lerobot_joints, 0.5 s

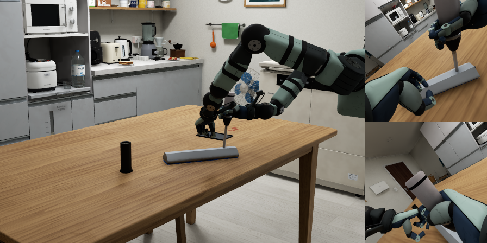R joints 90 1 36 76 -48 24 10, 545 178 954, -8 100 -1, 100 8 1, 0, tips 13 43 99, 18 45 104, 4 34 99, -10 42 99. L joints 124 35 7 95 -13 -8 -37, 554 250 864, -9 -30 -95, -96 28 0, 3, tips 14 -28 90, 15 -50 92, 6 -37 62, -8 -34 55. Torso joints 712. Base. Camera -448 1658 1326, 61 -76 -23, -78 -63 1
{"right_j1.pos": 89.5, "right_j2.pos": 0.6, "right_j3.pos": 36.2, "right_j4.pos": 76.5, "right_j5.pos": -48.5, "right_j6.pos": 23.7, "right_j7.pos": 10.2, "right_grip.pos": 0, "right_thumb_x.pos": 13.4, "right_thumb_y.pos": 42.7, "right_thumb_z.pos": 99.0, "right_index_x.pos": 17.5, "right_index_y.pos": 45.5, "right_index_z.pos": 104.1, "right_middle_x.pos": 4.2, "right_middle_y.pos": 34.1, "right_middle_z.pos": 99.4, "right_ring_x.pos": -9.6, "right_ring_y.pos": 42.0, "right_ring_z.pos": 99.1, "left_j1.pos": 123.7, "left_j2.pos": 35.1, "left_j3.pos": 7.1, "left_j4.pos": 95.3, "left_j5.pos": -12.6, "left_j6.pos": -8.0, "left_j7.pos": -36.7, "left_grip.pos": 3, "left_thumb_x.pos": 14.5, "left_thumb_y.pos": -28.1, "left_thumb_z.pos": 90.4, "left_index_x.pos": 15.3, "left_index_y.pos": -50.3, "left_index_z.pos": 91.8, "left_middle_x.pos": 5.6, "left_middle_y.pos": -36.7, "left_middle_z.pos": 62.1, "left_ring_x.pos": -8.5, "left_ring_y.pos": -33.8, "left_ring_z.pos": 55.2, "t1.pos": 711.8, "forward.pos": 0.0, "left.pos": 0.0, "turn_left.pos": 0.0}

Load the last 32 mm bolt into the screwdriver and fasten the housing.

{"right_j1.pos": 90.6, "right_j2.pos": 1.0, "right_j3.pos": 36.7, "right_j4.pos": 77.9, "right_j5.pos": -47.9, "right_j6.pos": 24.4, "right_j7.pos": 10.7, "right_grip.pos": 0, "right_thumb_x.pos": 17.8, "right_thumb_y.pos": 67.6, "right_thumb_z.pos": 82.1, "right_index_x.pos": 16.6, "right_index_y.pos": 23.2, "right_index_z.pos": 92.0, "right_middle_x.pos": 4.2, "right_middle_y.pos": 33.2, "right_middle_z.pos": 99.3, "right_ring_x.pos": -9.3, "right_ring_y.pos": 39.5, "right_ring_z.pos": 98.1, "left_j1.pos": 123.6, "left_j2.pos": 35.2, "left_j3.pos": 7.1, "left_j4.pos": 95.3, "left_j5.pos": -12.6, "left_j6.pos": -7.9, "left_j7.pos": -36.7, "left_grip.pos": 3, "left_thumb_x.pos": 14.6, "left_thumb_y.pos": -28.0, "left_thumb_z.pos": 90.3, "left_index_x.pos": 15.3, "left_index_y.pos": -49.8, "left_index_z.pos": 91.7, "left_middle_x.pos": 5.5, "left_middle_y.pos": -36.2, "left_middle_z.pos": 61.6, "left_ring_x.pos": -8.5, "left_ring_y.pos": -33.8, "left_ring_z.pos": 55.3, "t1.pos": 712.2, "forward.pos": 0.0, "left.pos": -0.1, "turn_left.pos": 0.0}
